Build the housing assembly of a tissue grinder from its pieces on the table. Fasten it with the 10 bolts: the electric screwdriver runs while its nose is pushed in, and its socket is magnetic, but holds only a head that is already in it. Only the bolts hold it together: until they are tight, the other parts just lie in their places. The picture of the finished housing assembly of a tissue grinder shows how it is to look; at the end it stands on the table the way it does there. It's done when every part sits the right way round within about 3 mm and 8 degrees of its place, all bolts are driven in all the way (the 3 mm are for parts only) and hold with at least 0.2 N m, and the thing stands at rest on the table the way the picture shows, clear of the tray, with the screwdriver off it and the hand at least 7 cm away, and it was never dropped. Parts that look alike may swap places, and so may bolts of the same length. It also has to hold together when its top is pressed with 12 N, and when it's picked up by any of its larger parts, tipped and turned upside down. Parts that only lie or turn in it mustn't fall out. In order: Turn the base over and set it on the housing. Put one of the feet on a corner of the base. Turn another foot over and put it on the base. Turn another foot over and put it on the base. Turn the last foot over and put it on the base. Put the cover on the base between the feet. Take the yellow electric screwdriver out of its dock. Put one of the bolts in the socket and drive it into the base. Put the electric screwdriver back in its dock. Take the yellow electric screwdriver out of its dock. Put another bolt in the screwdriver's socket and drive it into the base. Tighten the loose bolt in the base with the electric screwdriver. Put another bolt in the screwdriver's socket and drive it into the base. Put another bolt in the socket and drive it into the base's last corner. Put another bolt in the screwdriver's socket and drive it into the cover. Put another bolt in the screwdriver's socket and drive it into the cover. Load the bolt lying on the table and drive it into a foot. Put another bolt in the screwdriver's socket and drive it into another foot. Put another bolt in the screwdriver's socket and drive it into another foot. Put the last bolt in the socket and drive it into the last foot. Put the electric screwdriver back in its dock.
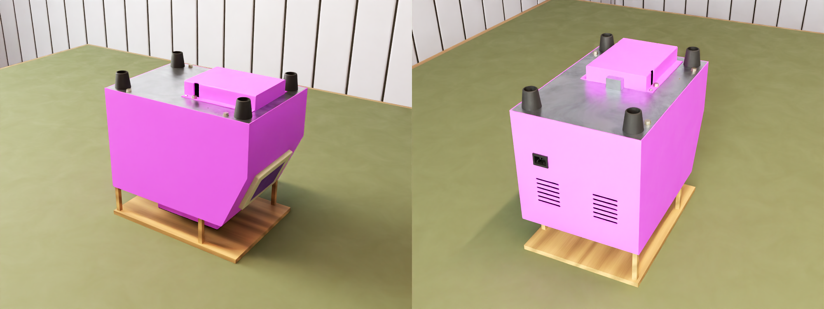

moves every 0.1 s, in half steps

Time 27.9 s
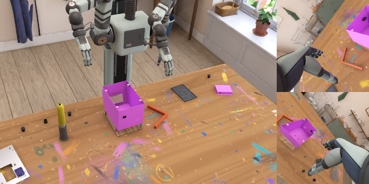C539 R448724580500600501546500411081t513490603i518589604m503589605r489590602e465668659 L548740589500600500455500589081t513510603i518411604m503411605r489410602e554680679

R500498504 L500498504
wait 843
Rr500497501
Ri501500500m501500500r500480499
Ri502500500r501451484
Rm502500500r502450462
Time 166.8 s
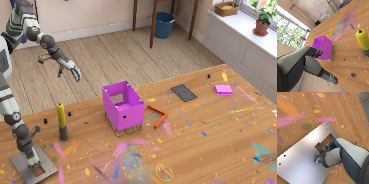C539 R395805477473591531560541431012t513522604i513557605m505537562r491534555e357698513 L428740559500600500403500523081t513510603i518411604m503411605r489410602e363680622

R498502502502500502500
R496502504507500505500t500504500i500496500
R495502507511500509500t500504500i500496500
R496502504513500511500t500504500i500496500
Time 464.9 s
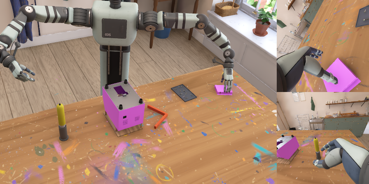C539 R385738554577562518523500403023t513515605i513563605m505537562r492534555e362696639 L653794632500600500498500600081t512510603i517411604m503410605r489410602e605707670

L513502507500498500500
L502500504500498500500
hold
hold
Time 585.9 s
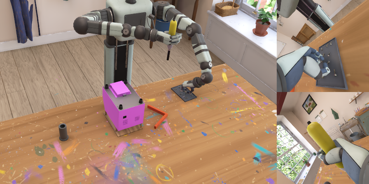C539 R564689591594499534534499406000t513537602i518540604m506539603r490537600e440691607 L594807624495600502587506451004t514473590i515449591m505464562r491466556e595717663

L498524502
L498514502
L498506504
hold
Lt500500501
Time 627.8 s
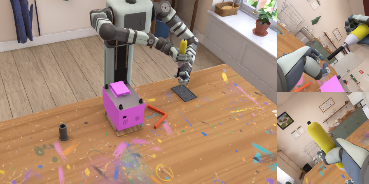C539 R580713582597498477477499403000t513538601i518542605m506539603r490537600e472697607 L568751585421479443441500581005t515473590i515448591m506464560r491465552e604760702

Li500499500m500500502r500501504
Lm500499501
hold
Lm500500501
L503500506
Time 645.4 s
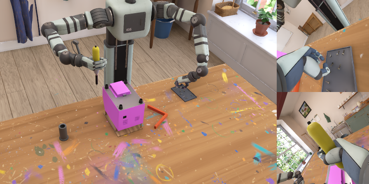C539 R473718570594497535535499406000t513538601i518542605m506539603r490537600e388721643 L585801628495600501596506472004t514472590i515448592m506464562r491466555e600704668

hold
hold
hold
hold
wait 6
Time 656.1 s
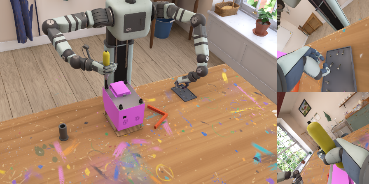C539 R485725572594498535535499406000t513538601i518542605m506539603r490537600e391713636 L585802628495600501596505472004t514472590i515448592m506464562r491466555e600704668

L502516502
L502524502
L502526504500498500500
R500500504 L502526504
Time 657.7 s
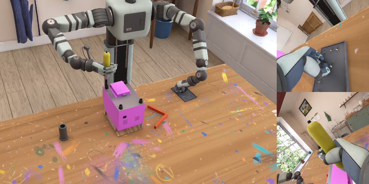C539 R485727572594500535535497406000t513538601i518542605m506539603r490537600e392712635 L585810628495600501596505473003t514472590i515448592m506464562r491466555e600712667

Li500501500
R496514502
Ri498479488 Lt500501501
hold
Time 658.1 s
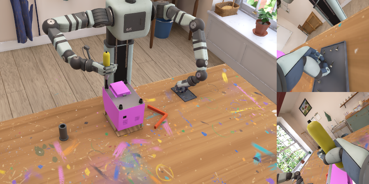C539 R485727572594500535535497406000t513538601i518542605m506539603r490537600e392712635 L585810628495600501596505473003t514472590i515449592m506464562r491466555e600712667

R498514502
Li500499500
Lt500501501
R499504506
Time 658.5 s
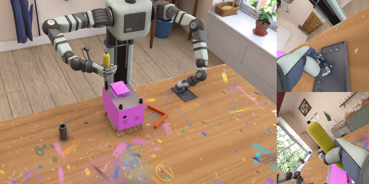C539 R485728572594499535535498406000t513538601i518542605m506539603r490537600e392712635 L585810628495600501596505473003t515472590i515448592m506464562r491466555e600712667

hold
hold
hold
R500504502
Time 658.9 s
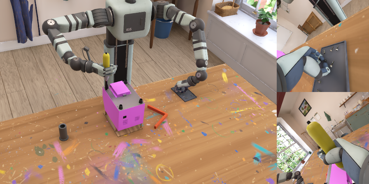C539 R485728572594499535535498406000t513538601i518542605m506539603r490537600e392712635 L585810628495600501596505473003t515472590i515448592m506464562r491466555e600712667

hold
Lt500502501
hold
R498504502
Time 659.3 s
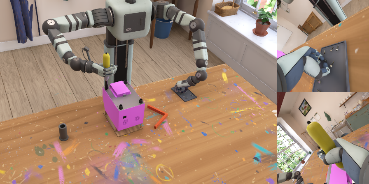C539 R485728572594499535535498406000t513538601i518542605m506539603r490537600e392712635 L585810628495600501596505473004t515472590i515448592m506464562r491466555e600712667

hold
Lt499501501
R500504504
hold
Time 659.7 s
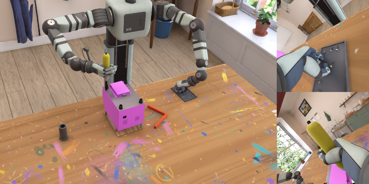C539 R485729572594499535535498406000t513538601i518542605m506539603r490537600e392712635 L585810628495600501596505473004t515472590i515448592m506464562r491466555e600712667

R500504504
hold
hold
hold
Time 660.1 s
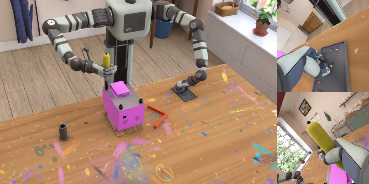C539 R485729572594499535535498406000t513538601i518542605m506539603r490537600e392712635 L585810628495600501596505473004t515472590i515448592m506464562r491466555e600712667

R498504502 Lt499502502
hold
hold
R500504502
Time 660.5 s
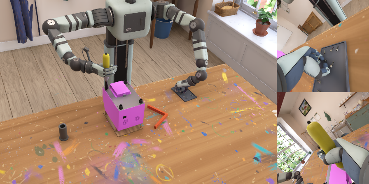C539 R485729572594499535535498406000t513538601i518542605m506539603r490537600e392712635 L585810628495600501596505473004t514473591i515448592m506464562r491466555e600712667

hold
hold
hold
hold
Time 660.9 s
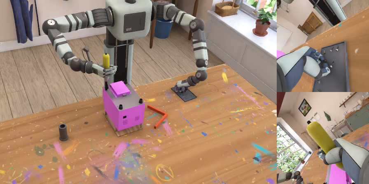C539 R485729572594499535535498406000t513538601i518542605m506539603r490537600e393712634 L585810628495600501596505473004t514472591i515448592m506464562r491466555e600711667

hold
Lt500502501
hold
hold
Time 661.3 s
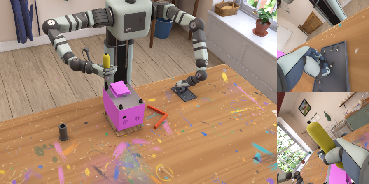C539 R485729572594499535535498406000t513538601i518542605m506539603r490537600e393712634 L585810628495600501596505473004t515473590i515448592m506464562r491466555e600712667

R500502504
hold
hold
hold
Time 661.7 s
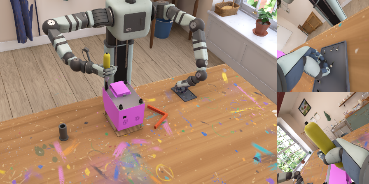C539 R485729572594498535535498406000t513539601i518542605m506539603r490537600e393712634 L585810628495600501596505473004t515473590i515448592m506464562r491466555e600712667

hold
Lt499501501
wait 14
R500502504 Lt499502502
hold
R500504502
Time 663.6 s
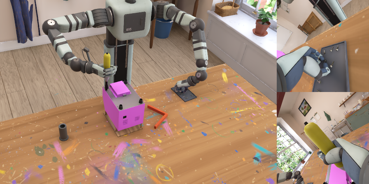C539 R485730572594498535535498406000t513539601i518542605m506539603r490537600e393712634 L585810628495600501596505473004t515473591i515448592m506464562r491466555e600711667

hold
R500502502 Lt499502501
hold
hold
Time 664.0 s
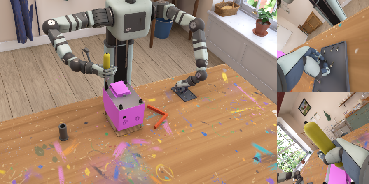C539 R485730572594498535535498406000t513539601i518542605m506539603r490537600e393712634 L585810628495600501596505473004t514473591i515448592m506464562r491466555e600711667

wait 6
Lt499501501
hold
hold
Lt499501500
hold
hold
L500502502
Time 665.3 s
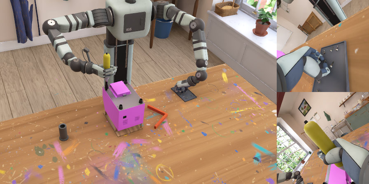C539 R485730572594498535535498406000t513539601i518542605m506539603r490537600e393712634 L585810628495600501596505473004t514473590i515448591m506464562r491466555e600712667

Lt500501501
hold
hold
Li500500501
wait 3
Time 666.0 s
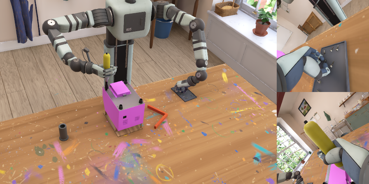C539 R485730572594498535535498406000t513539601i518542605m506539603r490537600e393712634 L585810628495600501596505473004t514473590i515449592m506464562r491466555e600712667

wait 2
R500502504 Li499500500
hold
R500504502
R500504502 Lt501500500
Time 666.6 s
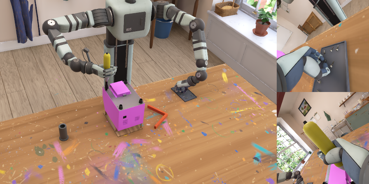C539 R485730572594498535535498406000t513539601i518542605m506539603r490537600e393712634 L585810628495600501596505473004t514473590i515449592m506464562r491466555e600712667

hold
hold
hold
hold
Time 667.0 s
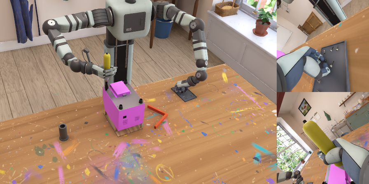C539 R485730572594498535535499406000t513539601i518542605m506539603r490537600e393712634 L585810628495600501596505473003t515472590i515449591m506464562r491466555e600712667

hold
hold
hold
Lt500500501
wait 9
Lt499501500i499499500
hold
Li499499501
hold
hold
hold
hold
Lt500500501
R498498504
R498494504
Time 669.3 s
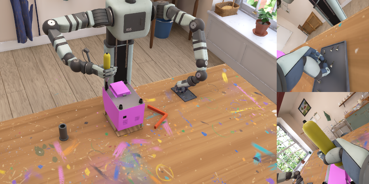C539 R485730572594498535535499406000t513539601i518542605m506539603r490537600e393712634 L585810628495600501596506473003t514472590i515449592m506464562r491466555e600712667

R500492502
R502490502
R502486504 Lt501501501
R500486504
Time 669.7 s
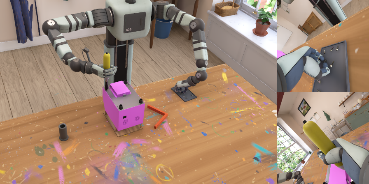C539 R485730572594498535535499406000t513539601i518542605m506539603r490537600e392712635 L585810628495600501596506473003t514472590i515449592m506464562r491466555e600711667

hold
R500496504
R500500504i498478488
R500504504
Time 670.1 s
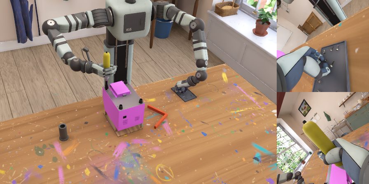C539 R485729572594497535535499406000t513539601i518542605m506539603r490537600e392712635 L585810628495600501596505473003t515472590i515449592m506464562r491466555e600711667

R502504504
R502504504t503525485 Lt500501500
R500508504
R500508502
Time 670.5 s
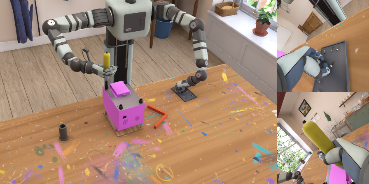C539 R485730572594498535535498406000t513539601i518542605m506539603r490537600e393712634 L585810628495600501596505473004t515473590i515449592m506464562r491466555e600712667

hold
R500506502
hold
hold
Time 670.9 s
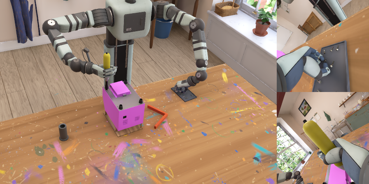C539 R485730572594498535535498406000t513539601i518542605m506539603r490537600e393712634 L585810628495600501596505473004t515473590i515449592m506464562r491466555e600712667

hold
hold
hold
Lt499500500
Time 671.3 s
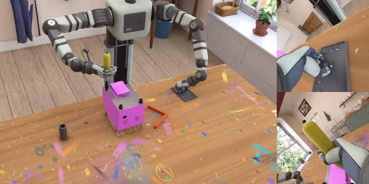C539 R485730572594498535535498406000t513539601i518542605m506539603r490537600e393712634 L585810628494600501596506473004t515473590i515449592m506464562r491466555e600712667

hold
Li500499500
hold
Lt500500501
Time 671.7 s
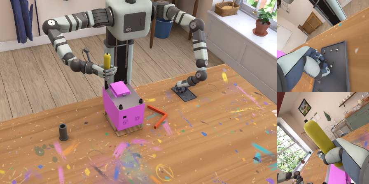C539 R485730572594498535535498406000t514539601i518542605m506539603r490537600e393712634 L585810628495600501596505473004t514473590i515448591m506464562r491466555e600712667

hold
hold
hold
Lt501500501i500500501
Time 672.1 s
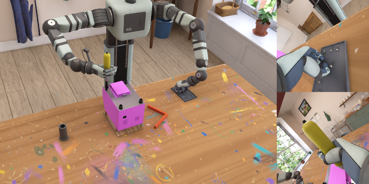C539 R485730572594498535535498406000t514539601i518542605m506539603r490537600e393712634 L585810628495600501596505473004t514472590i515448591m506464562r491466555e600712667

hold
hold
Lt501500500
hold
